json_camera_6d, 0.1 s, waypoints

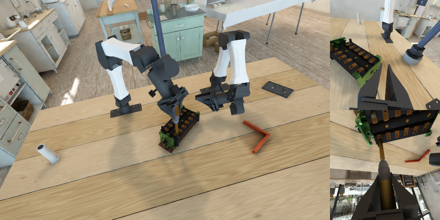R 42 20 641, 55 80 25, 63 -60 50, 30. L 169 -66 828, -90 20 40, 16 -68 71, 16. Camera 682, -11 -70 -70
{"right": {"position": [0.042, 0.020, 0.641], "rotation": [-0.548, 0.117, 0.828, 0.629, -0.595, 0.500], "gripper": 0.030}, "left": {"position": [0.169, -0.066, 0.828], "rotation": [-0.414, -0.703, -0.578, 0.161, -0.682, 0.714], "gripper": 0.016}}

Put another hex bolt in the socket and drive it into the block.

{"right": {"position": [0.042, 0.019, 0.641], "rotation": [-0.543, 0.109, 0.832, 0.632, -0.599, 0.491], "gripper": 0.025}, "left": {"position": [0.169, -0.066, 0.828], "rotation": [-0.414, -0.699, -0.583, 0.158, -0.686, 0.711], "gripper": 0.016}}
